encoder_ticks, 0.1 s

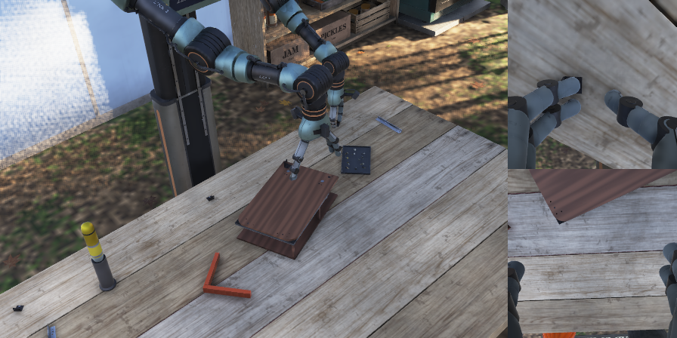R joints 47 -20 45 -13 -94 -76, 619 -46 1068, 0 0 -100, 0 100 0, 126, tips 0 -75 146, 12 74 147, -12 74 147. L joints -22 25 80 27 -60 118, 247 408 793, 0 0 -100, 54 -84 0, 22, tips 0 20 144, 12 -20 146, -12 -18 146. Torso joints 943. Base. Camera 1482 -855 2012, -63 45 -63, 63 77 -8
2585,1823,2566,1896,975,1181,126,0,-75,146,12,74,147,-12,74,147,1799,2331,2962,2352,1371,3395,22,0,20,144,12,-20,146,-12,-18,146,943,0,0,2048

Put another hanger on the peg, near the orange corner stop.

2584,1823,2566,1895,975,1181,126,0,-75,146,12,74,147,-12,74,147,1806,2328,2935,2356,1389,3383,21,0,20,144,12,-19,145,-12,-17,146,943,0,0,2048
